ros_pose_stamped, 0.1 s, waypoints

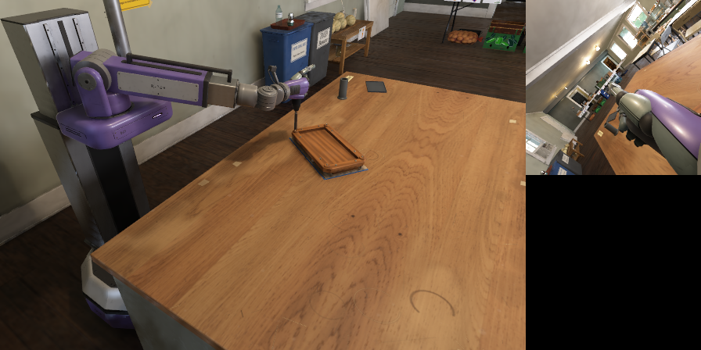R 501 525 243, -50 86 -3, 87 50 -2, 0, tips 63 96 80, 22 33 71, 5 32 73, -11 32 74, -28 43 76. Base. Camera 1123 -618 698, -47 67 -58, 83 56 -2
pose: {position: {x: 0.5011, y: 0.5247, z: 0.2428}, orientation: {x: -0.365, y: -0.617, z: -0.341, w: 0.608}}
gripper: {position: 0.0000}
thumb: {thumb_x: 0.0633, thumb_y: 0.0964, thumb_z: 0.0795}
index: {index_x: 0.0216, index_y: 0.0333, index_z: 0.0709}
middle: {middle_x: 0.0048, middle_y: 0.0325, middle_z: 0.0735}
ring: {ring_x: -0.0109, ring_y: 0.0319, ring_z: 0.0737}
little: {little_x: -0.0283, little_y: 0.0429, little_z: 0.0762}
base: {forward: 0.0000, left: 0.0000, turn_left: 0.000}

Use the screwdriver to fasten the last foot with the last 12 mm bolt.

pose: {position: {x: 0.5010, y: 0.5265, z: 0.2428}, orientation: {x: -0.366, y: -0.621, z: -0.345, w: 0.601}}
thumb: {thumb_x: 0.0644, thumb_y: 0.0955, thumb_z: 0.0799}
index: {index_x: 0.0215, index_y: 0.0337, index_z: 0.0654}
middle: {middle_x: 0.0049, middle_y: 0.0333, middle_z: 0.0666}
ring: {ring_x: -0.0111, ring_y: 0.0322, ring_z: 0.0696}
little: {little_x: -0.0283, little_y: 0.0422, little_z: 0.0746}
base: {forward: 0.0001, left: -0.0002, turn_left: 0.000}
